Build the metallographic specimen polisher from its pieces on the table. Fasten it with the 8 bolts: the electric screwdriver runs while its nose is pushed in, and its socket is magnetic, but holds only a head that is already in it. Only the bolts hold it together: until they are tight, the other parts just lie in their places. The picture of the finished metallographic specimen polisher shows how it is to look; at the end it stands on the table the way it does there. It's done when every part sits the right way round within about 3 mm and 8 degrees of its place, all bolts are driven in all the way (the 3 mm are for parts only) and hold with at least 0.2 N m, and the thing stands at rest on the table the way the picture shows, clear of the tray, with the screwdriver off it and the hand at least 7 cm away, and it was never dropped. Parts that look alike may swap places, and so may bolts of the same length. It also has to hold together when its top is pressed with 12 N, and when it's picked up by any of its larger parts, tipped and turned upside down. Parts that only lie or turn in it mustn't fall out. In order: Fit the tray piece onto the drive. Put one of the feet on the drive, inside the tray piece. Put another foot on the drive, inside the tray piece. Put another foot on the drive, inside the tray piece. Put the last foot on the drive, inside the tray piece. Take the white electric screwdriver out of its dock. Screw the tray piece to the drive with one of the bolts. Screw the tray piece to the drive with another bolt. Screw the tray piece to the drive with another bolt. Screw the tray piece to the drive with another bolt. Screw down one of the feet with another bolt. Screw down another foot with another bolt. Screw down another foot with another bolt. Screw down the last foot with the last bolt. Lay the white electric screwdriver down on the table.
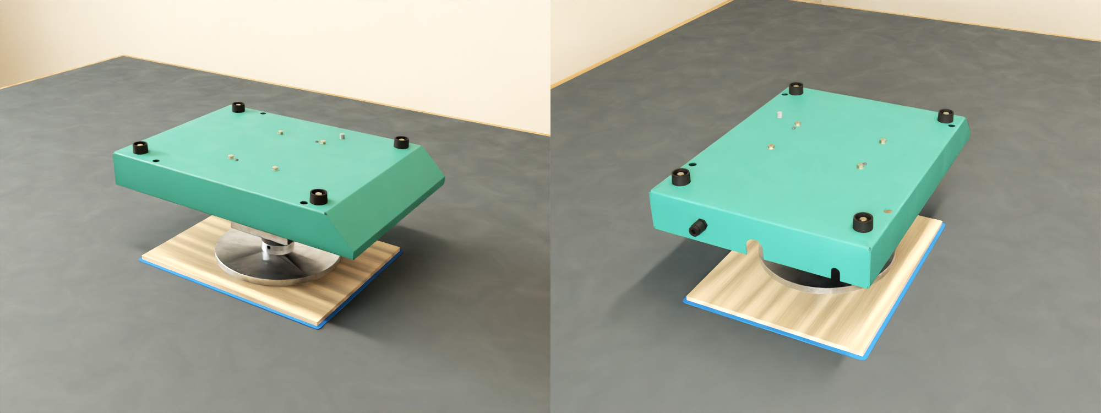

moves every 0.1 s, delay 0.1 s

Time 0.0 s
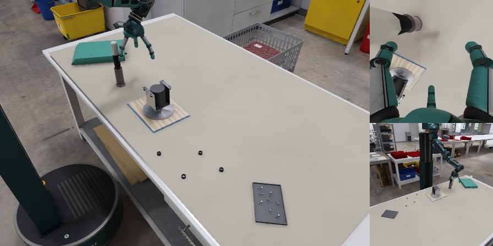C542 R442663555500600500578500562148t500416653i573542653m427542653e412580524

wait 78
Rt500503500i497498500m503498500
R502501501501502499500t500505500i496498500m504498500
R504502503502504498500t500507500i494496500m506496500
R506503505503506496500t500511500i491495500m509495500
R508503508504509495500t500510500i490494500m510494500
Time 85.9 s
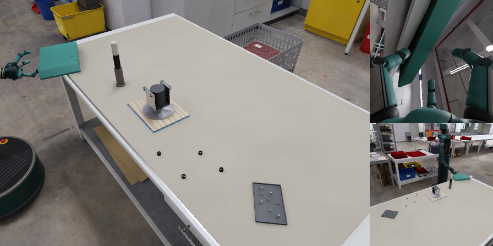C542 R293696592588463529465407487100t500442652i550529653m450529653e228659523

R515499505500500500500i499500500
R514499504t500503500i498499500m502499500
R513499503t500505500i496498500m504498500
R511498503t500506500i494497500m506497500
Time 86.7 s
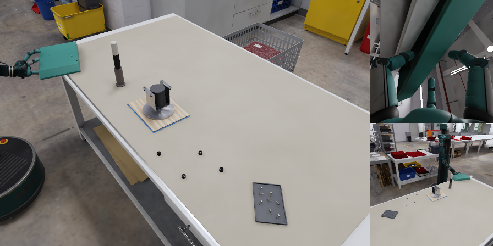C542 R304695595588463528465407487080t500452652i541524652m457525652e232657529

R507499502t500531490i465480484m535480484
R507499502t500528490i471483485m529483485
R506499503t500516496i487492496m514492496
R504502501t500507500i498499503m502499503
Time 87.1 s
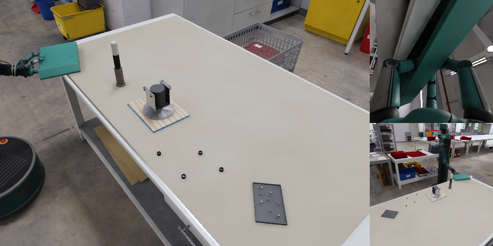C542 R307694597588462528464407487008t500481645i508504641m492505641e233657531

R503503500t500499504i502501505m499501505
R504502501i502501504m498501504
R506501502t500496503i504503503m496503503
R507500502t500493503i510506504m490506504
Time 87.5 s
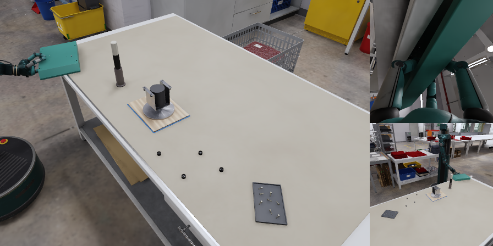C542 R309694597588462528465407487007t500485647i509505646m491505646e234656532

R505500501t500489503i514508505m486508505
Rt500489503i512507504m488507504
hold
Rt500498501i502501501
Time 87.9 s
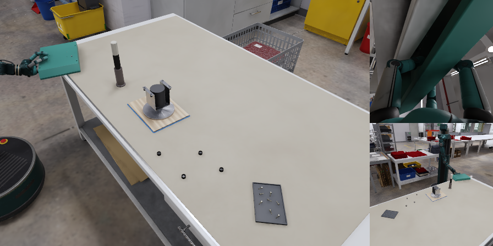C542 R311695598588463528465407487033t500475651i521512651m479512652e235656533

hold
Rt500502500m501499500
Rt500505500i496498500m504498500
hold
Rt500501500i499499500m501499500
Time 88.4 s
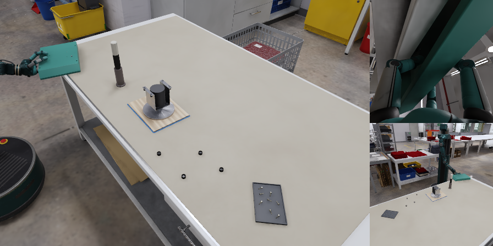C542 R311695598588463528465407487035t500474652i523513652m477513652e235656533

Rt500507497i491495496m509495496
Rt500515493i481489490m519489490
Rt500521490i474485484m525486485
Rt500514494i483490490m516491491
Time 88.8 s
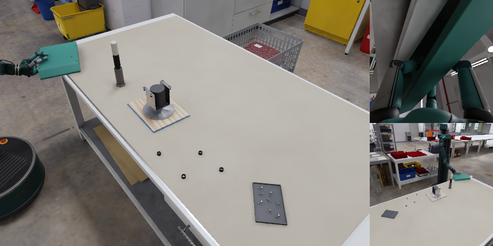C542 R311695598588463528465407487014t500484649i513507649m487507648e235656533

Rt500487507i514508508m487508508
Rt500488506i507504507m493504507
Rt500500501i498499500m502499500
Rt500521489i476486484m523486484
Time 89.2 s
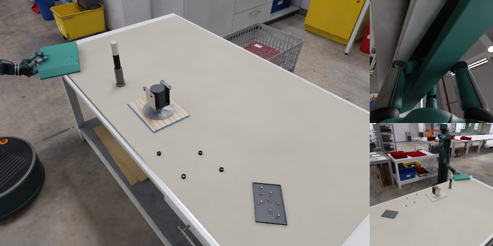C542 R310695598588463529465407487016t500481652i513508651m487508651e235656533

R500500500t500532480i466480469m534480469
Rt500524484i472484474m528484474
Ri473484475m527484475
Rm527484476
hold
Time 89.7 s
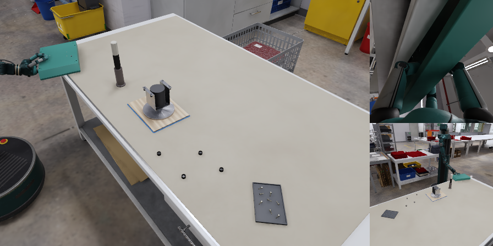C542 R311695598588463528465407487000t500491648i505503647m495503647e235656533

R499499499t500521486i473485476
Rt500518488i476486480m523487480
Rt500516491i479488484m520488484
Rt500514492i481489486m518490486
Rt500513493i483490487m517490487
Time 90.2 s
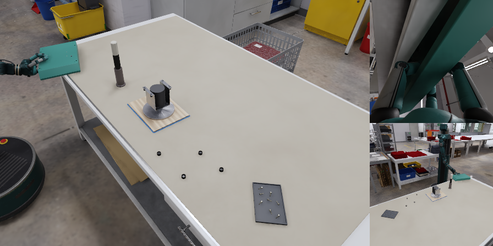C542 R311695598588463529465407487000t500491648i505503648m495503647e235656533

Rt500511494i485491489m515491489
Rt500509495i487493491m513493491
R500500500t500508496i489494493m511494493
Rt500507497i491495494m509495494
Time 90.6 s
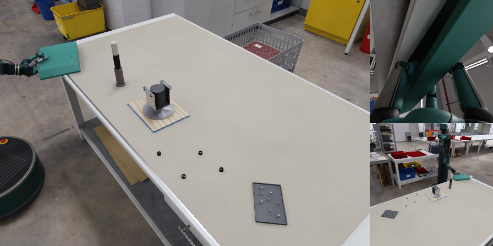C542 R311694598588463529465407487000t500490649i506503648m494503648e235656533

Rt500505498i492495495m508496495
Rt500504498i494496496m506497496
Rt500503498i496498497m504498497
Rt500501499i497499498m502499498
Rt500502500m503498499
Rt500504499i495497497m505497498
Rt500507497i492495495m509495495
Ri491495495
Rt500516491i481489486m519489486
R501499500t500525483i471483473m529483473
R501498500500500501500i471483472m529483472
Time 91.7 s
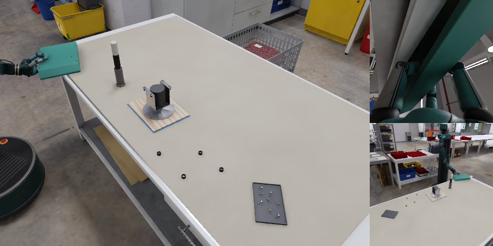C542 R311694598588463528465407487000t500490649i506503649m494503649e235656533

R500497500499500502500t500525483i470483472m529483472
R501495500
R501494500499501501500
R501493499499501502500
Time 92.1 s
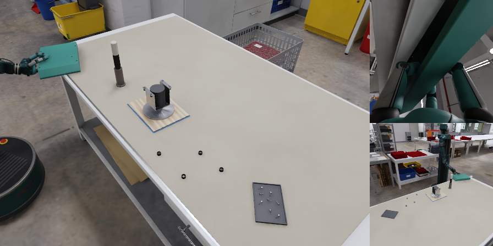C542 R311694598589465529467406488000t500491649i505503648m495503648e234657530

R501492500499500503500
R501491499499500504500
R501490500499500504500
R502490500499501504500
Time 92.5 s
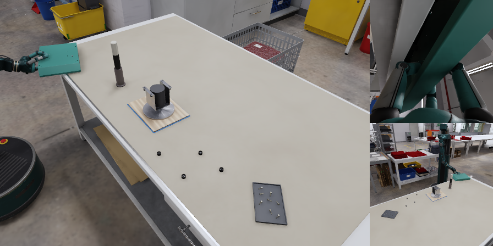C542 R312691598591471529473404490000t500491649i505503648m495503648e232658526

R502489501499501504500
R502488501499500504500
R503488501499500505500
R504487500498501505500
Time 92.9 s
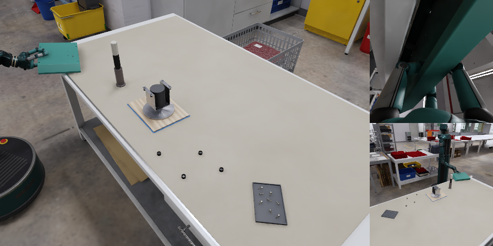C542 R313688598593479529480402493000t500491649i505503648m495503648e231658523

R505486500498501505500
R506485500499501505500
R506485501499501505500
R505484501498500506500
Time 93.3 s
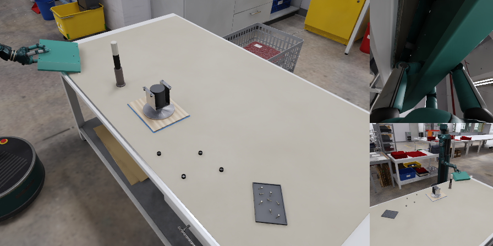C542 R315683598595489529490401496000t500491649i505503648m495503648e231659522

R506484501498500507500
R507484502498500507500
R508483504498500507500
R508483504498500508500
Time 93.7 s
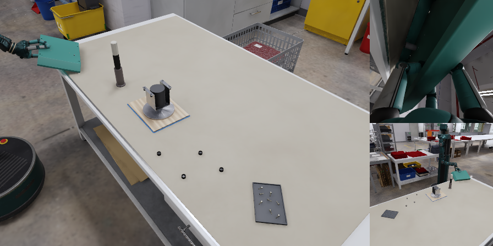C542 R317678599596502529502400501000t500491649i505503648m495503648e232658523

R508483503498500509500
R509481503498500509500
R510479504498500509500
R509478504497500509500
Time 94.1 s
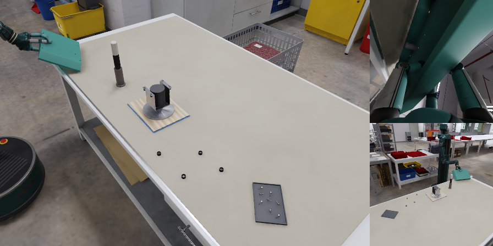C542 R321671601594518529518402505000t500491649i505503648m495503648e237657529

R507479504497499508500
R507480504498499507500
R506482503499500506500
R505484502499500504500
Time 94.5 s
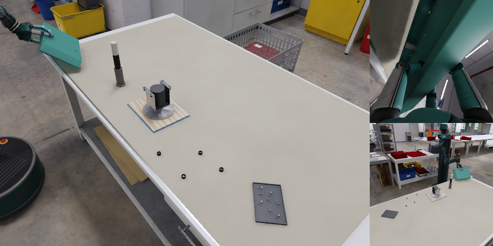C542 R325664603590533529532406510000t500491649i505503648m495503648e244653537

R503486501499499503500
R502488501500499502500
R501491500500500501500
hold
